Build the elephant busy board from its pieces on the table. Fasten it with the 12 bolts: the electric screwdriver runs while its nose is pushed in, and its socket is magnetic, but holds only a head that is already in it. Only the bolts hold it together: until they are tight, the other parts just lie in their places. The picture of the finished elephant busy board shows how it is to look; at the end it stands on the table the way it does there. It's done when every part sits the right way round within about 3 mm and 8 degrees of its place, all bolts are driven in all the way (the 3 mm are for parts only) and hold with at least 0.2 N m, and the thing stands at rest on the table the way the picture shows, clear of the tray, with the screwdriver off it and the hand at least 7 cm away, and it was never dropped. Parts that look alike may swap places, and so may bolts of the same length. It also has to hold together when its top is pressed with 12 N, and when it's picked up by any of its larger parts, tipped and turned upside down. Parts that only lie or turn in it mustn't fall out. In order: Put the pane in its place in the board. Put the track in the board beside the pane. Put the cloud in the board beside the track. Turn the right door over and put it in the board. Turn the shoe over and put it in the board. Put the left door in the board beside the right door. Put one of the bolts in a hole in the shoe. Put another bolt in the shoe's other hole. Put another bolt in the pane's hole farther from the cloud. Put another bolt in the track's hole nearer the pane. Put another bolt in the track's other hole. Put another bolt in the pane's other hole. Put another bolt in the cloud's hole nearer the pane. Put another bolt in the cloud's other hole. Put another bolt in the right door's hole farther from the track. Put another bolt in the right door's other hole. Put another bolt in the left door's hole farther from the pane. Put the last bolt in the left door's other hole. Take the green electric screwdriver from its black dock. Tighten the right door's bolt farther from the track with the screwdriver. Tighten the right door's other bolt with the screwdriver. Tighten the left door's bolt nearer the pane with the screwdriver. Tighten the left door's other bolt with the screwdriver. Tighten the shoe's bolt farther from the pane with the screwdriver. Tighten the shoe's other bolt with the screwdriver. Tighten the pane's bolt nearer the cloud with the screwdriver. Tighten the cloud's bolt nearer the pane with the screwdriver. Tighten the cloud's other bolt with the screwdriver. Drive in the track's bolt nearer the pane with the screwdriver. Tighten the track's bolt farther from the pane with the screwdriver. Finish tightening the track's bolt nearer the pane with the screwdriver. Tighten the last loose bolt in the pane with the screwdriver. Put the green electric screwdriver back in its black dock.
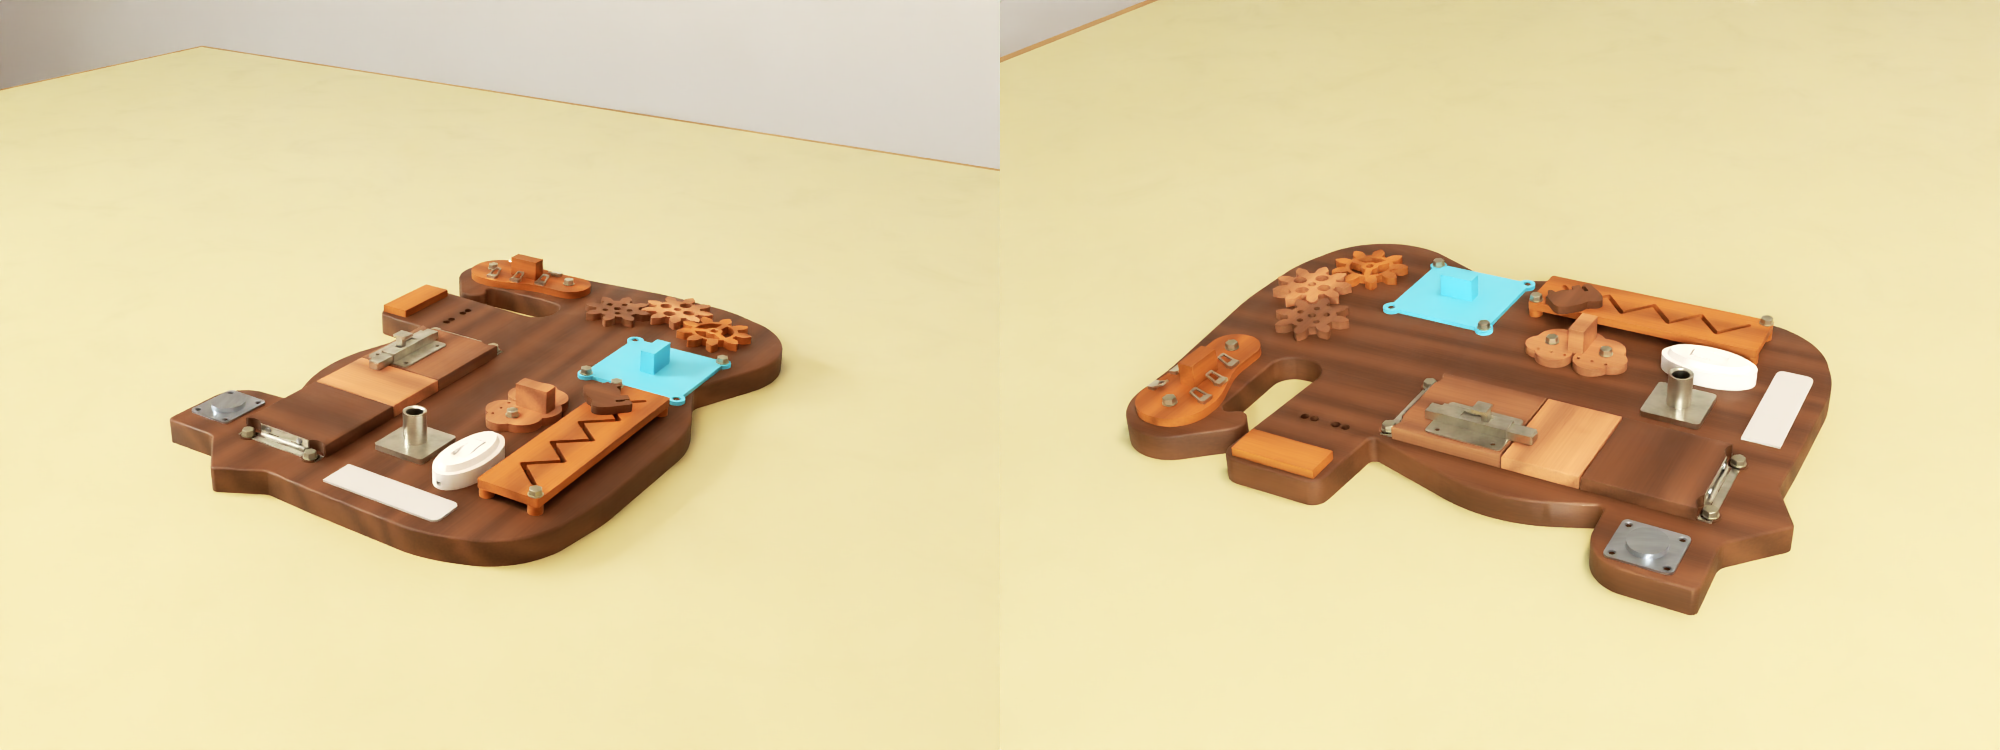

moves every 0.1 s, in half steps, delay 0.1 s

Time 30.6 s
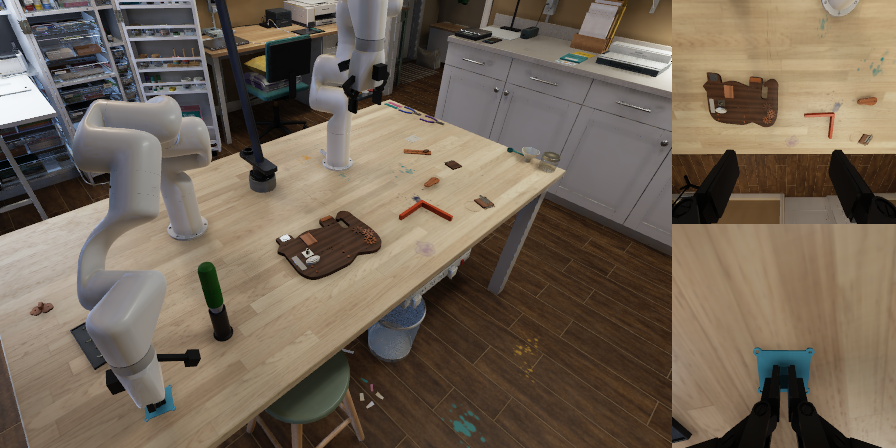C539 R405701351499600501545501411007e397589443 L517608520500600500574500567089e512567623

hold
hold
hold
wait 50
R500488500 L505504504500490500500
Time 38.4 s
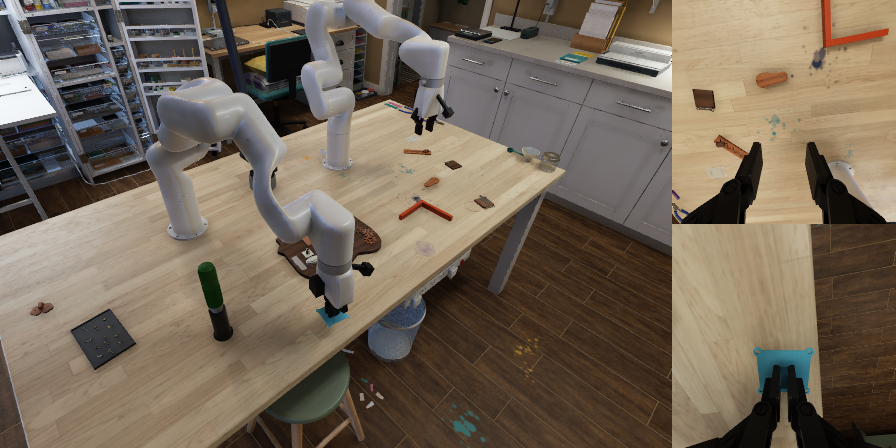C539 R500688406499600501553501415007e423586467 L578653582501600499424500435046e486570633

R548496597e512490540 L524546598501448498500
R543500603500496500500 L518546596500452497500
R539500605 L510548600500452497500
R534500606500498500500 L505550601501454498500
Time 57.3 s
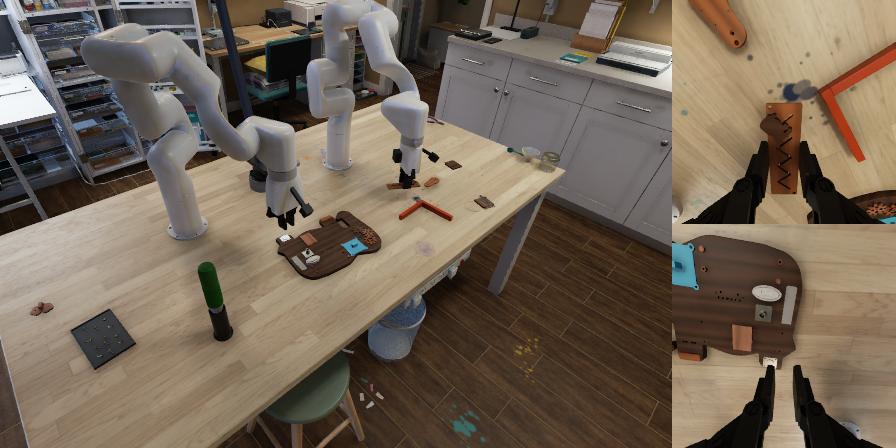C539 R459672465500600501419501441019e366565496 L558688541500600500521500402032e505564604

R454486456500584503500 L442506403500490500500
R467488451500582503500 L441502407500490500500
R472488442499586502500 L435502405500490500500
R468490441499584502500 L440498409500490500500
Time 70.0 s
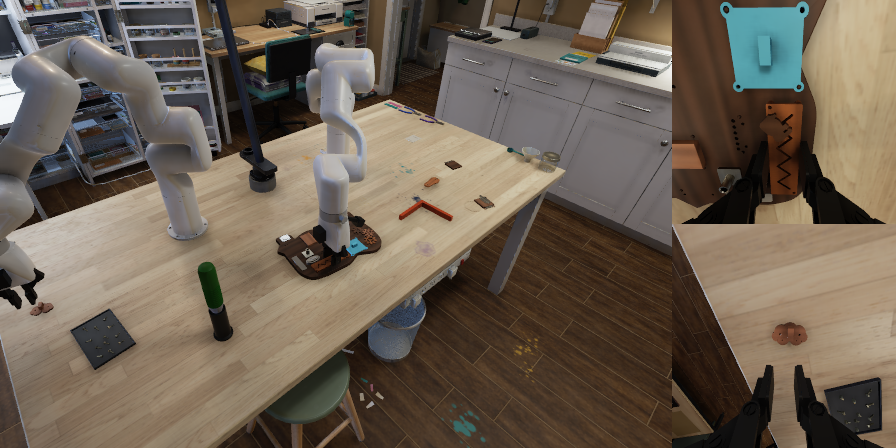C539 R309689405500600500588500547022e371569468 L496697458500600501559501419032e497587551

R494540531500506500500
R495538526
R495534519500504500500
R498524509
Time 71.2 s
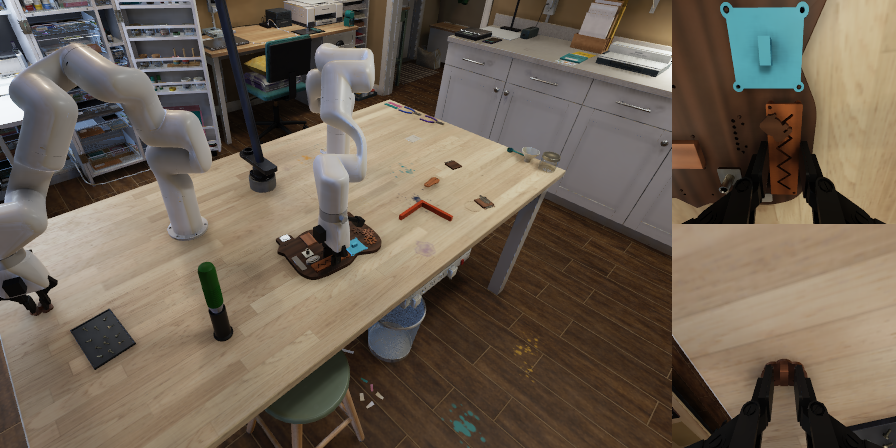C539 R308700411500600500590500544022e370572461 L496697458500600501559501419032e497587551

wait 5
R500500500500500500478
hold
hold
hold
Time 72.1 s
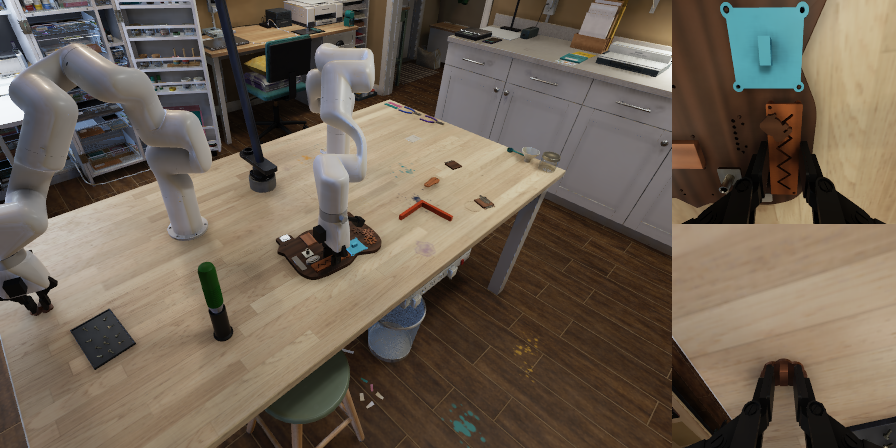C539 R308700411500600500590500544008e370572461 L496697458500600501559501419032e497587551

hold
hold
hold
hold
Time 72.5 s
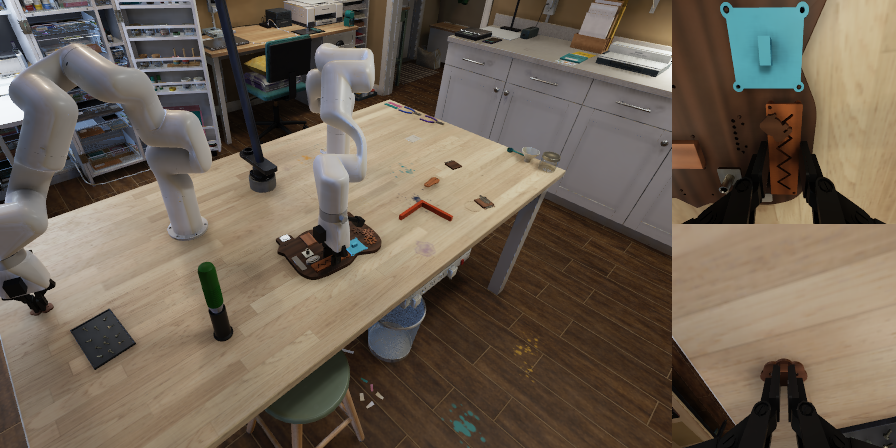C539 R308700411500600500590500544007e370572461 L496697458500600501559501419032e497587551

hold
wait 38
L500502500500500500515
L500502500500500500507
hold
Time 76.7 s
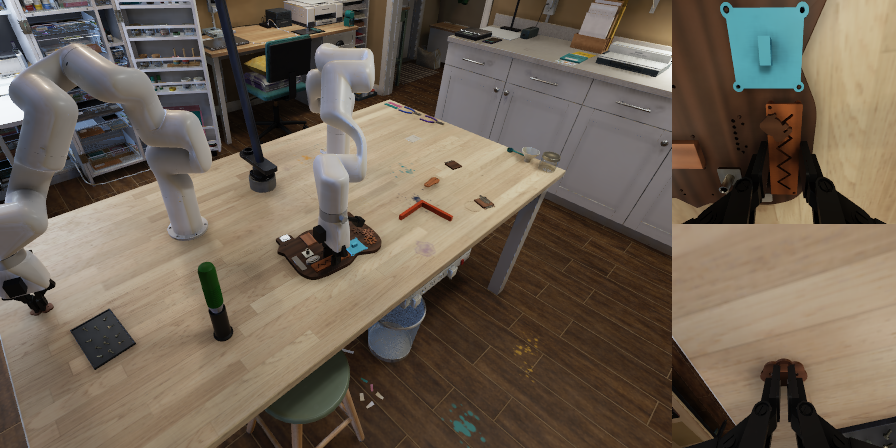C539 R308700411500600500590500544007e370572461 L496698458500600501558501419039e497588551

hold
R500498500
R500478500
R501454498500498500500
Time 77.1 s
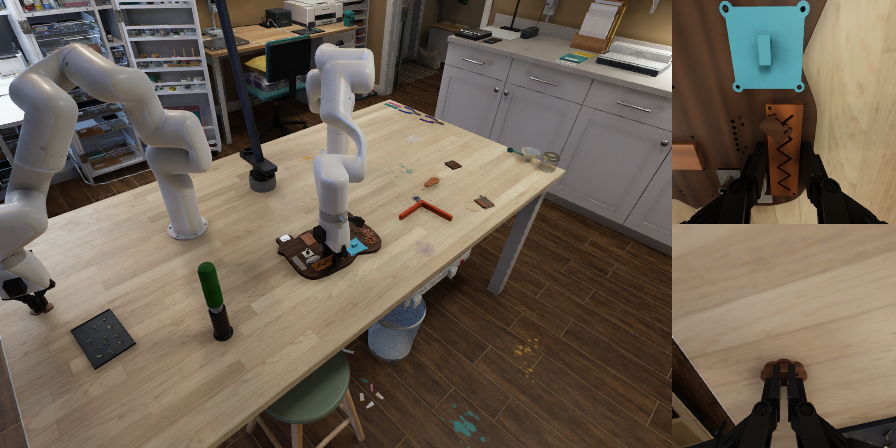C539 R308698411499600499590501544007e370572462 L496698458500600501559501419039e497588551

R523442500500484500500
R555448505501468498500
R583464507500452500500 L500494500
R598478509502442501500 L502484501
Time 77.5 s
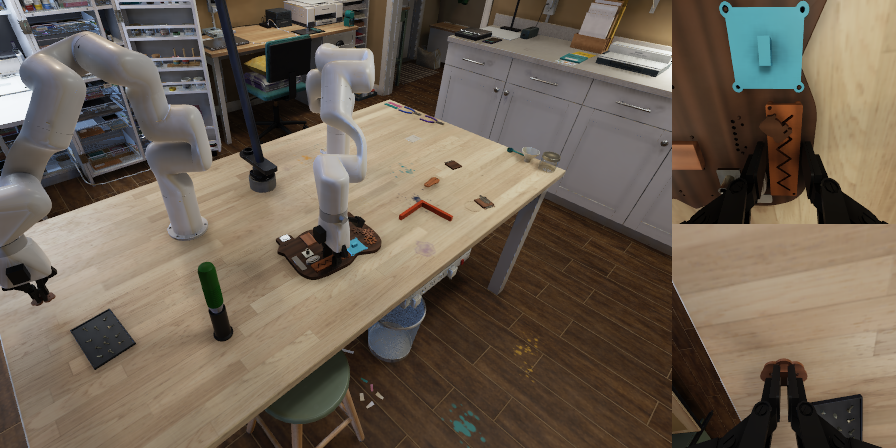C539 R318688411500600499579501561007e371566478 L496698458499600501559501419039e497588551

R609492510503438500500 L500472500
R612494507500436500500 L503464500
R611498508501440498500 L515458504
R615498507501442498500 L537454509500500500508
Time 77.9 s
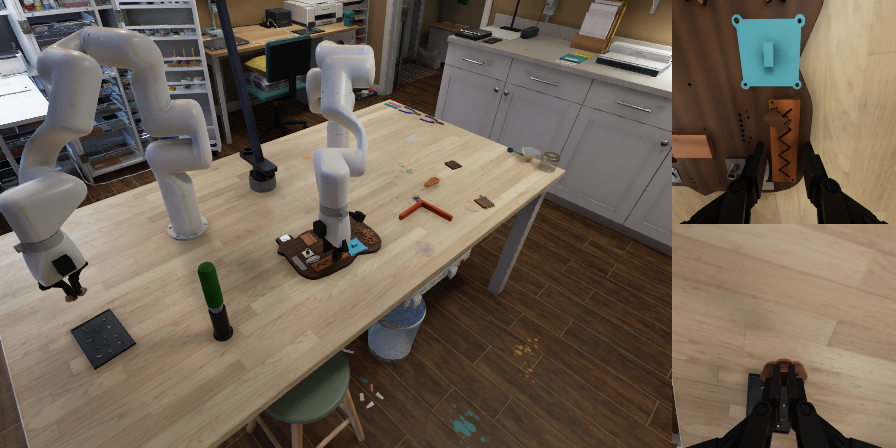C539 R343687413500600500541500591007e369564493 L498689458500600501558501419039e498585554

R613498505501446498500 L568468518500500500500
R616502505500448500500 L590486525500502500526
R614502501500450500500 L602498529
R615504499501450498500 L606498530502502501519
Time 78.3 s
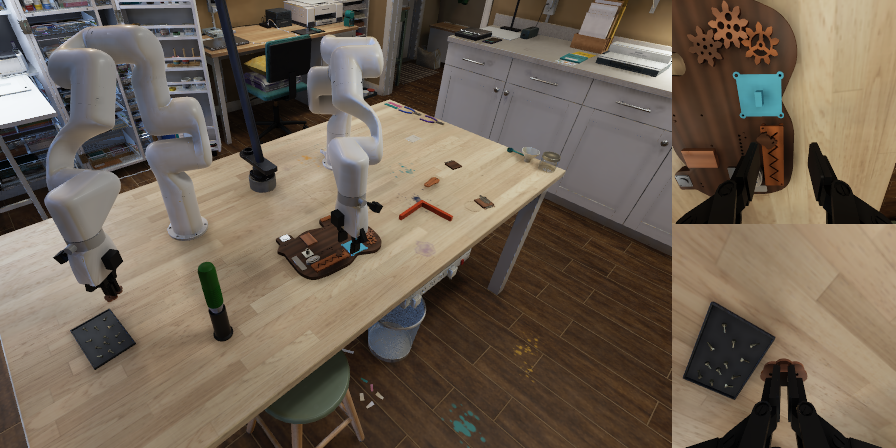C539 R366688414499600500505500600007e369564498 L516686463500600501558501418065e503581558

R614500498500452497500 L604496533500504503500
R616500502500456497500 L603498541
R612498507498458499500 L601496544
R613498513500456500500 L600498548500502500500
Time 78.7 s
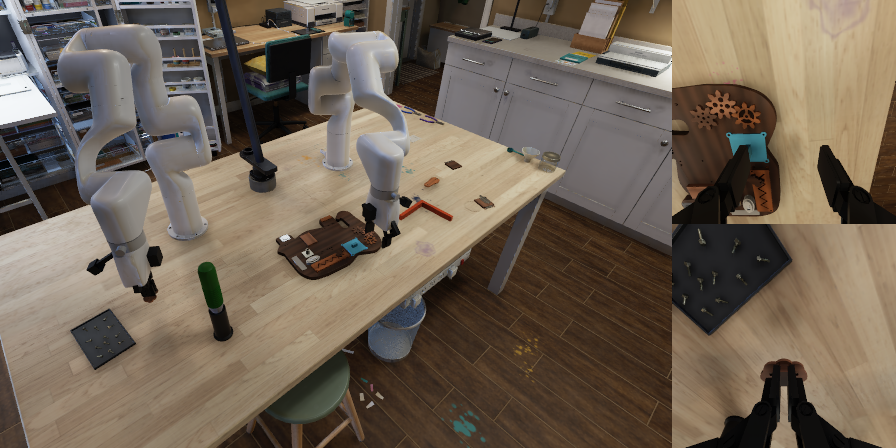C539 R387687414500600500477500597007e370564497 L534686470499600501556501417070e509579562

R608500522500456500500 L600498554
R607502529501458498500 L596500556
R603502538501460498500 L589498558500502500500
R601498544501460498500 L588498559
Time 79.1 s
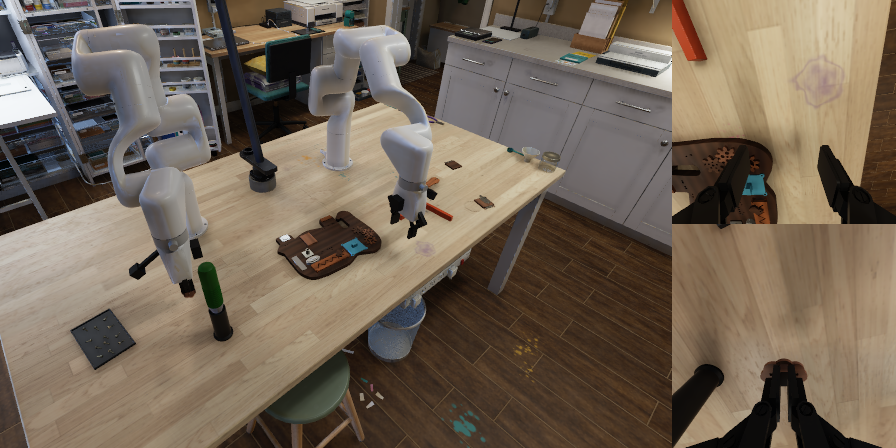C539 R408688420500600500449500586007e372564495 L554685481499600501555501417070e514576567

R601498549500456500500 L589496568
R594500552500456500500 L585494570
R593502553501456498500 L583496573500502500500
R595500557501454498500 L583500576
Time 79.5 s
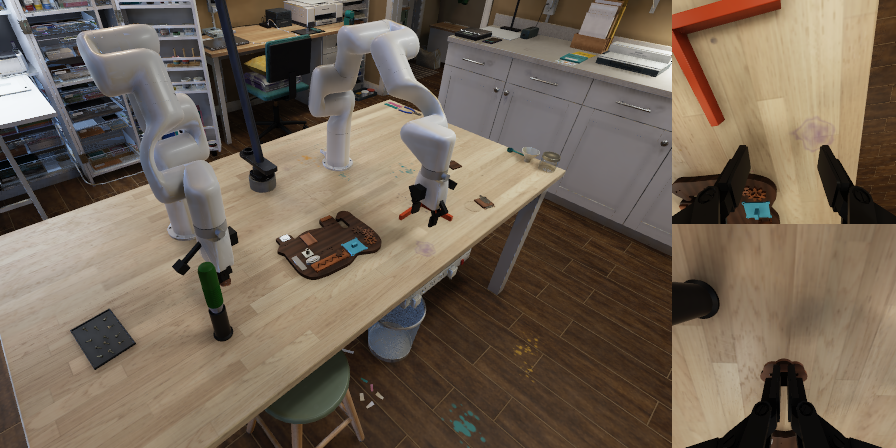C539 R429688430500600500425499566007e375564495 L572685495499600501554501416070e518574572

R593500556501454498500 L579500578
R593502556500452497500 L574500581
R595502557501448498500 L574498590500500500500
R595498557500448500500 L569498590
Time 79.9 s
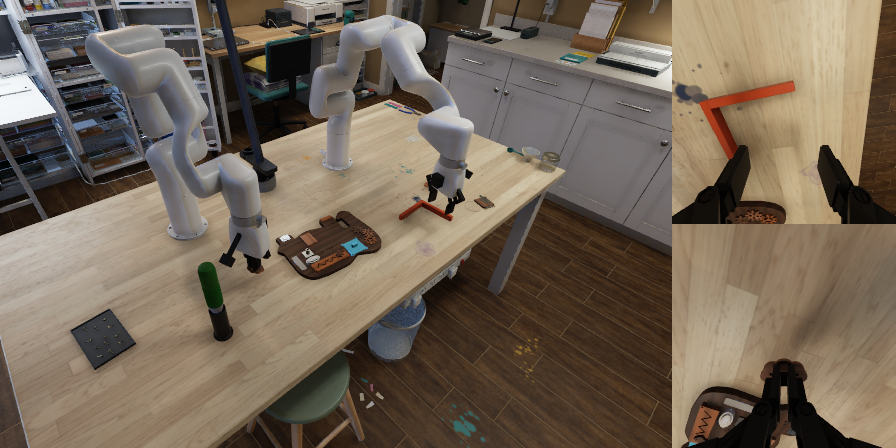C539 R448688442500600501407500536007e381564492 L588684512499600501554501416070e521573577

R597496559500446500500 L562500592500502500500
R595498560500444500500 L560498596
R597498559501440498500 L554498596500502500500
R593498556501440498500 L550498595
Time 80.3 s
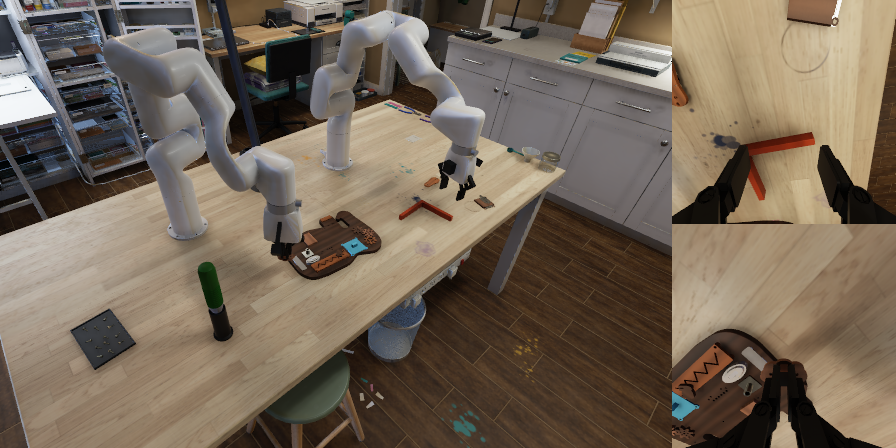C539 R468687454499600501400499497007e390565489 L600684532499600500553501415070e523571582

R596498556501438498500 L550500601
R596498553498436499500 L549498605498500499500
R584506546498442499500e557518496 L539498605500502500500
R568514536501452498500 L534496606
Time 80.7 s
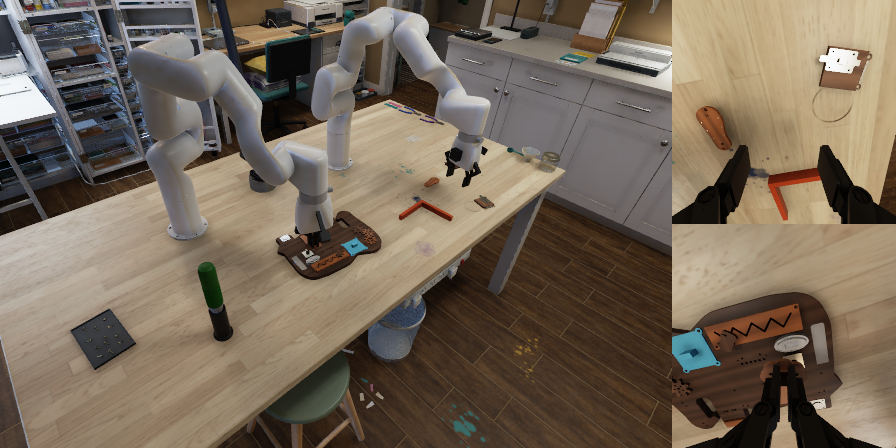C539 R487688465500600500411500455007e402568488 L610684553499600500552501415070e525570588

R545524523501468498500 L530496608500502500500
R521530509 L525500607
R508526503498496499500 L522496604
R503514500 L517494610500500500500
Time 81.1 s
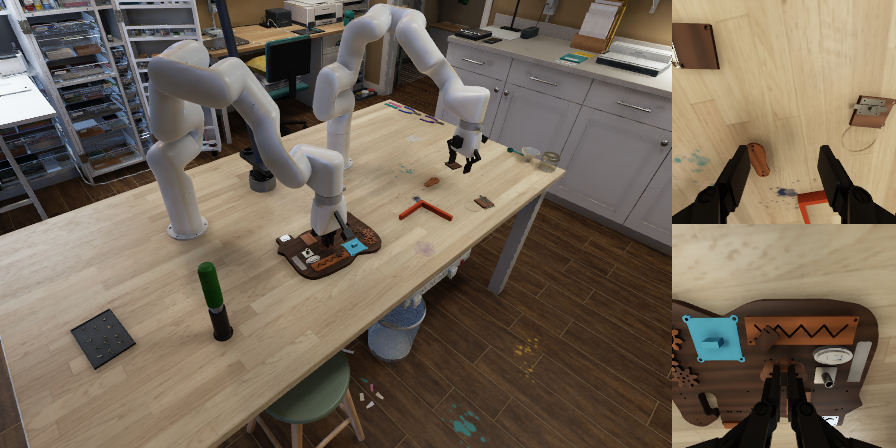C539 R493693468500600501419500442007e409571486 L615683575499600500551500414070e525569593

R502504501 L513494612500502500500
R500504500 L512496611
R500504500 L509504601500502500500
L506512589
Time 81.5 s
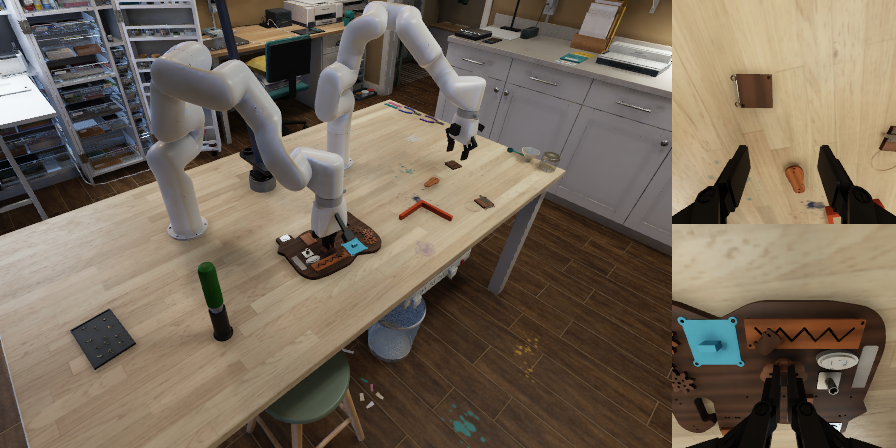C539 R493694468500600500419500442007e410572486 L618683597499600499550500414070e526569598

L503528561
L501540531
L498532509
L499514502
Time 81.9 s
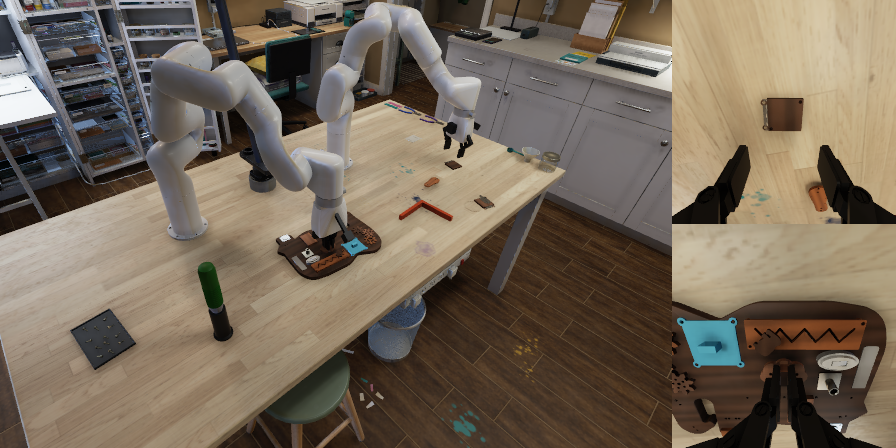C539 R493694468500600500419500442007e410572486 L618689606499600499550500413070e530571597

hold
L500500500
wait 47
R500502500
R500510500
R502520501
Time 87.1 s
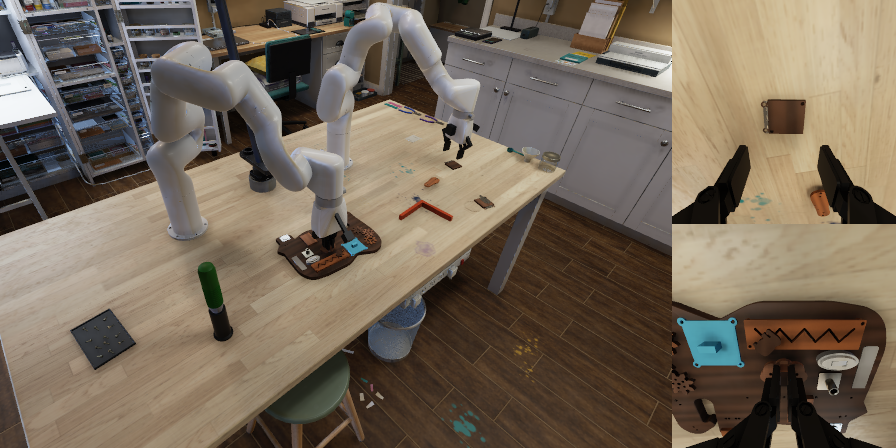C539 R493694468500600500419500442007e410572486 L618689606499600500550500413070e530571597

R502522501
R502512501
R500502500498500499500
hold
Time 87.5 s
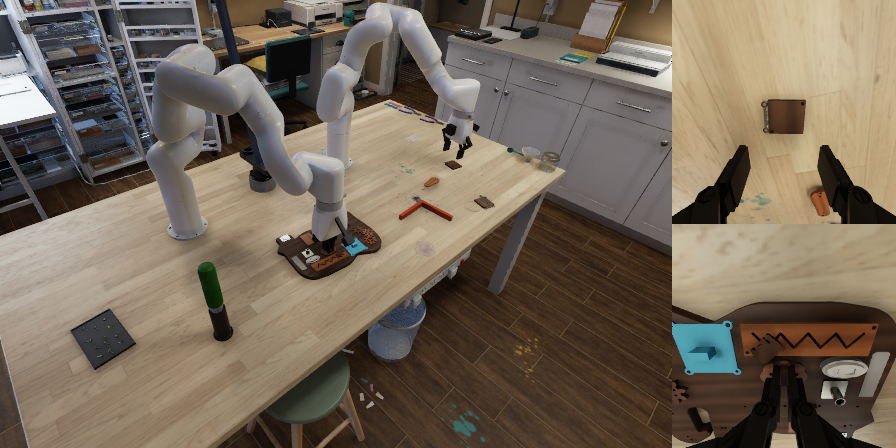C539 R493697468500600500419500442007e412573486 L618689606499600500550500413070e530571597

hold
hold
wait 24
L504508501
L514530508501502498500
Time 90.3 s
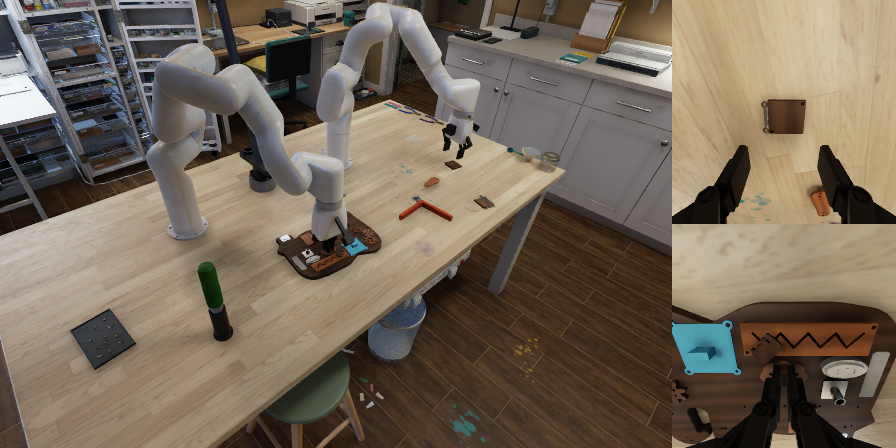C539 R493697468500600500419500442007e412573486 L618689606499600500550500413070e531571597

L520548513
L518550512
L513536506500500497500
L506528502
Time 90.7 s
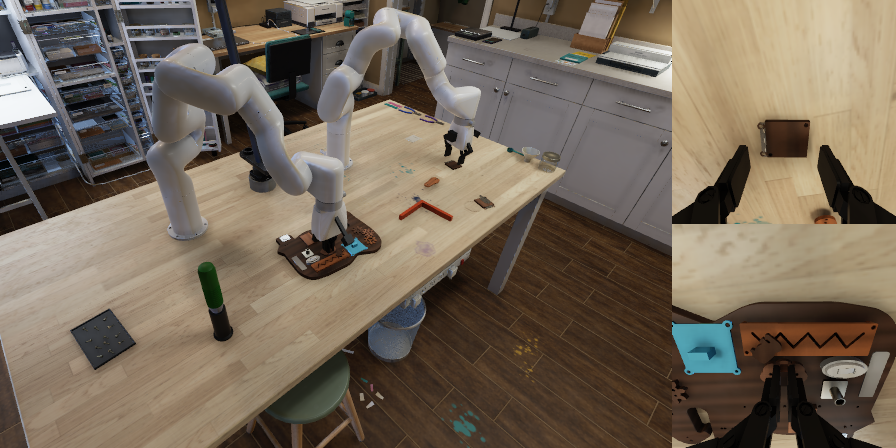C539 R493697468500600500419500442007e412573486 L622698608500600500549500413070e538575595

L499520502
L498514499
hold
L499506502
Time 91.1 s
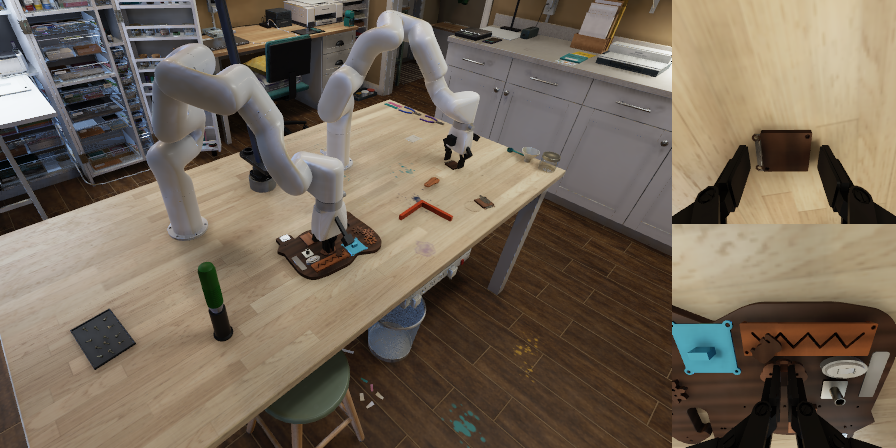C539 R493697468500600500419500442007e412573486 L621702608500600500549500413070e540576595

hold
L502504501
hold
hold
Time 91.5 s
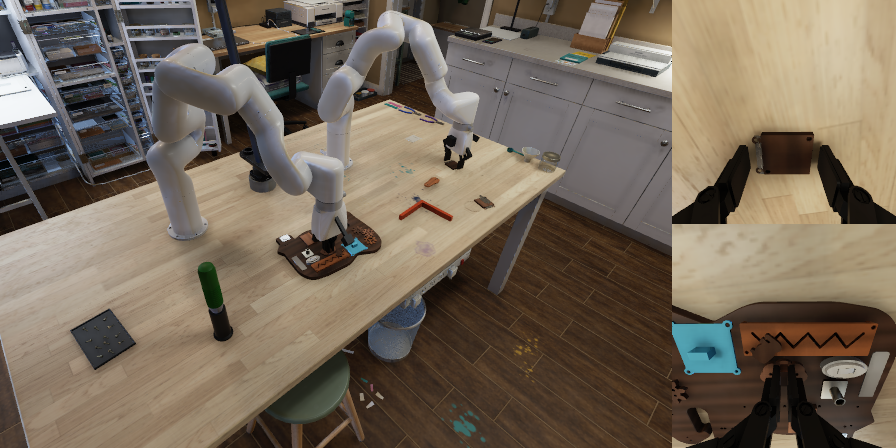C539 R493697468500600500419500442007e412573486 L622702608500600500549500413070e540577594

hold
hold
hold
hold
L500500500500500500474
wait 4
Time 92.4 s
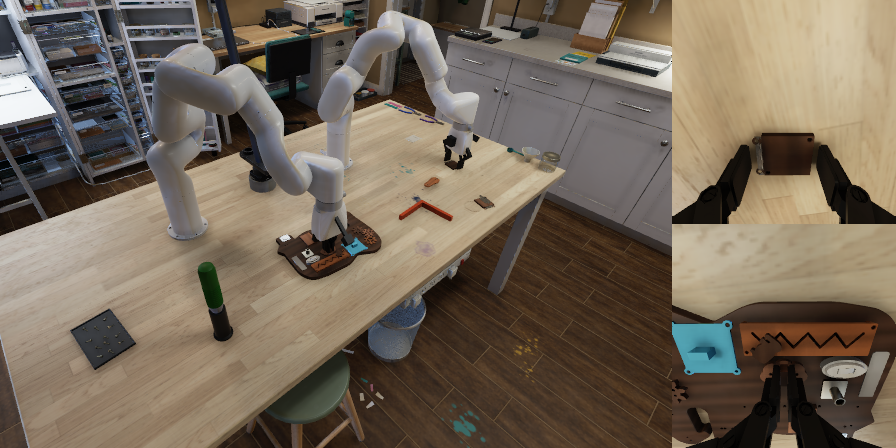C539 R493697468500600500419500442007e412573486 L622702608500600500549500413056e540577594

hold
hold
hold
hold
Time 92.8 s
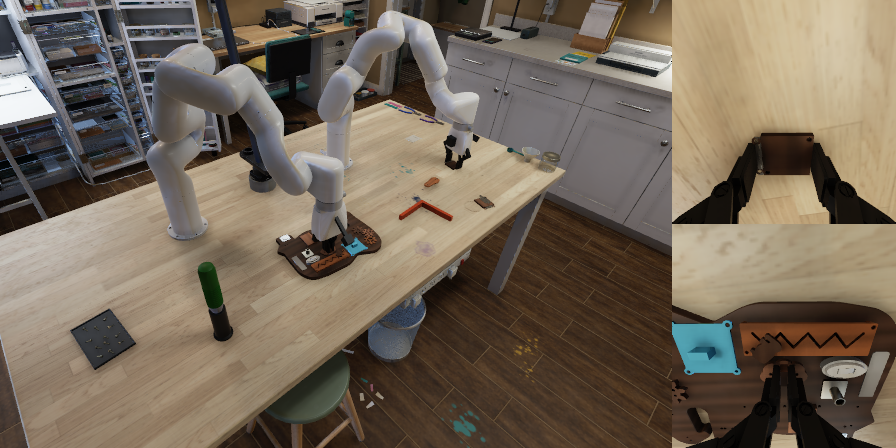C539 R493697468500600500419500442007e412573486 L622702608500600500549500413055e540577594

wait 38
R500502500500500500515
R500502500500500500508
hold
hold
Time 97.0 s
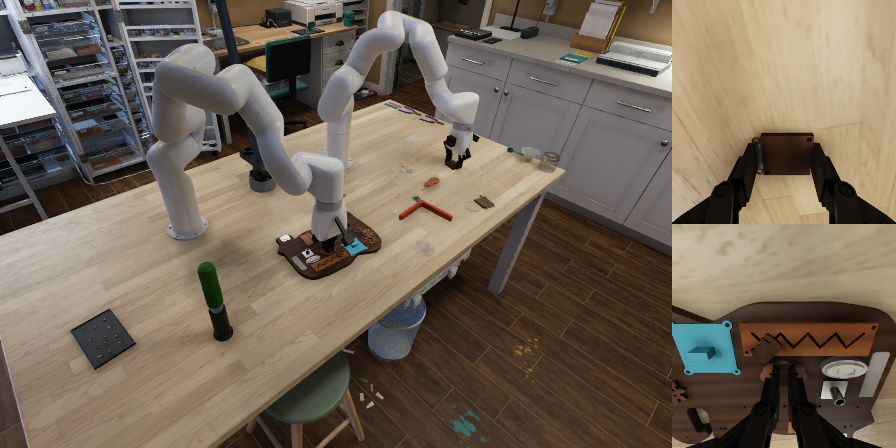C539 R493698468500600500419500442016e412573486 L622702608500600500549500413055e540576594

hold
hold
L498490499
L498466499
L496444486497498498500
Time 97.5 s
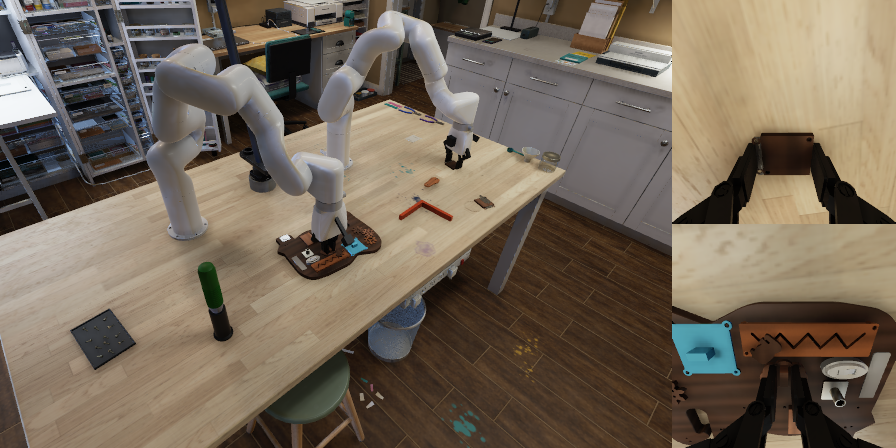C539 R493698468500600500419500442015e412573486 L621701608500600500549500413055e539575595

L486438463489496494500
R500496500 L473452438482496491500
R500486500 L465464419476494486500
R501474498 L456472404470494486500
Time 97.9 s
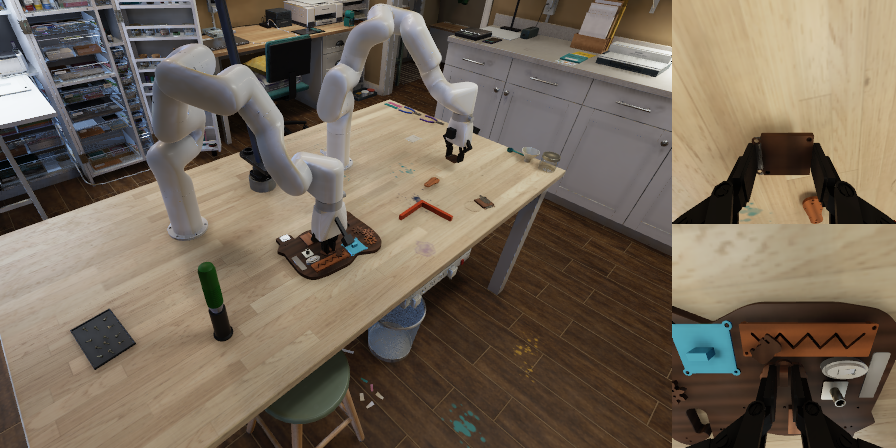C539 R493697468500600500419500442015e411572486 L617689597507599489552487416055e527569599

R501464498 L449476401469494491500
R498458499504508498500 L449478406469492494500
R494450501509522495500 L447478402468494495500
R490452497517540491517 L445480403467496500500
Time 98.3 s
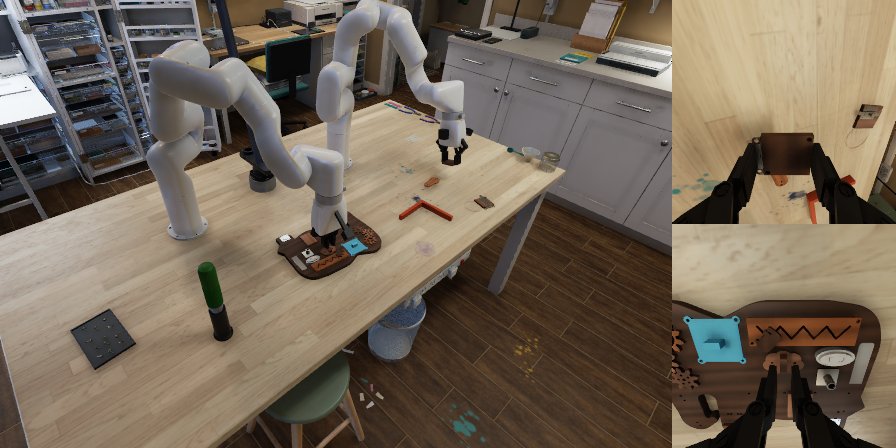C539 R493688468502600502415503447015e406570487 L606685577514594468555466423055e515565602

R486462499527560485500 L443476404469496504500
R482476496535572485540 L441478407468498508500
R481478498541576487540 L438478405469498511500
R483478499543576491534 L436480411470498515500
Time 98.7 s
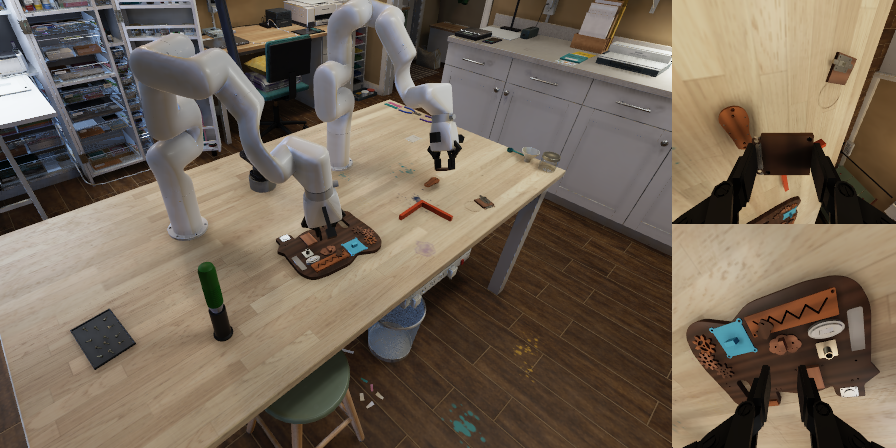C539 R490682468515597518402517487038e397567488 L596680560512586451557454432055e508564605

R484476498545574495500 L434478409472500516500
R483478499548572497500 L430480414472502519500
R484474498554570499500 L426480416473504522500
R483476499557566502500 L422480421475504526500
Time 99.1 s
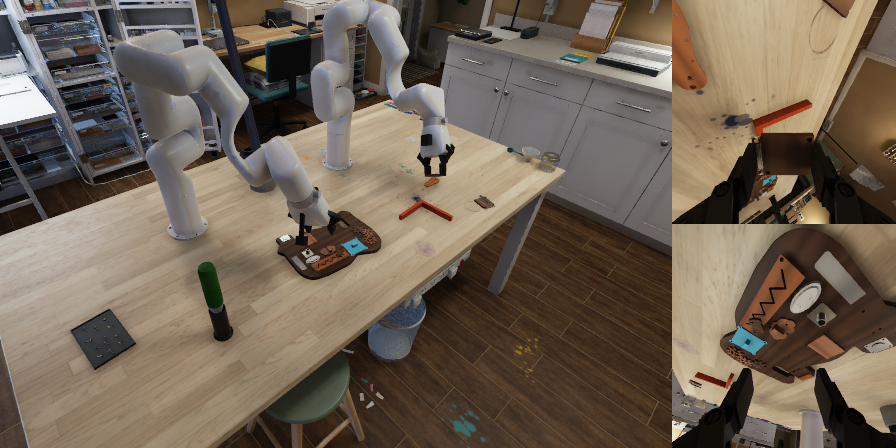C539 R486677468535586538414513549067e391565489 L580676539500575433564449443055e504564606

R484476498559564506500 L421478422476506527500
R483478499561560510500 L420478424478506531500
R482476496564556510500 L420478427480508532500
R481474495567552512500 L421480432481508534500
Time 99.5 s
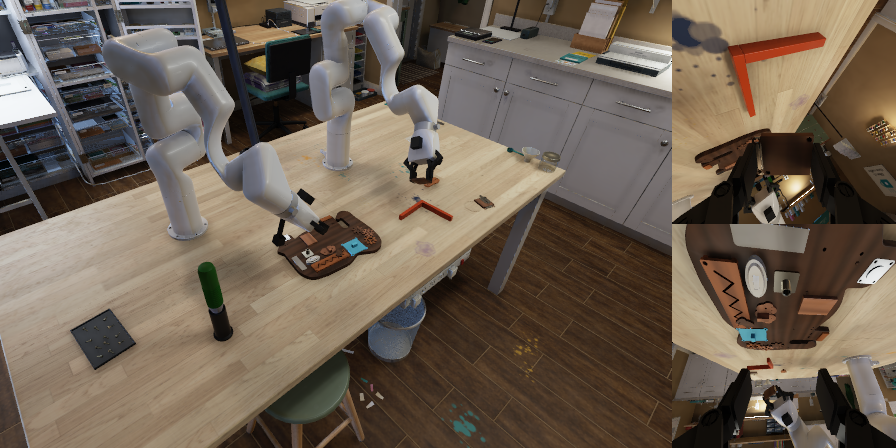C539 R483673468549571551440485578067e388565489 L566672525486563424572454448055e503564606

R481474492570550515500 L414480432483510538500
R482472494573544517500 L410478436485510539500
R480476497575538518500 L410476439487512538500
R479474494576536520500 L406478441489514540500
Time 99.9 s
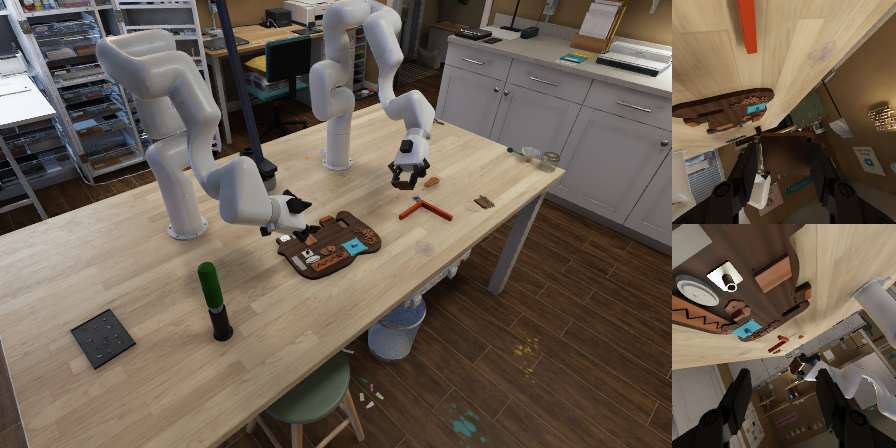C539 R480667467562549562472441575067e388565486 L548667512466548419579467448055e505564602

R479474494579532522500 L402478443489516543500
R481474495579526522500 L403476446491516544500
R482476496578520521500 L404474450492516545500
R484478495576516520500 L399474448494520546500
